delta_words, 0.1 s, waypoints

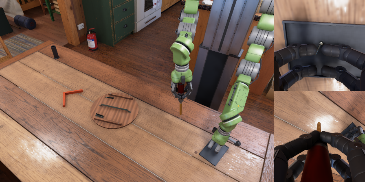R 215 661 698, 12 99 -6, 99 -12 0, 0, tips 20 -5 145, 18 7 145, -18 7 145, -18 -10 146. L 422 944 575, 0 100 1, -69 0 -72, 5, tips 19 10 131, 18 -11 131, -18 -10 131, -18 11 131. Base. Camera 1710, 0 68 74, 100 0 0

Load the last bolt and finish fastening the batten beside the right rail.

R up 1t498509496i500486493m500487493r500513494 L right 1 down 3 tipaway 0 open 1t500500500i500500500m500500500r500500500 B500500500
